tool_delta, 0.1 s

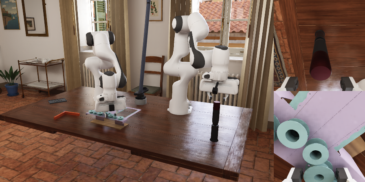R -178 586 1530, 0 100 0, 96 0 27, 48. L 443 412 1317, 0 100 0, -88 0 47, 62. Camera 669, 0 27 96, 100 1 0

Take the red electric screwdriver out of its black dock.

R500500498500500500500 L500501504500500500500
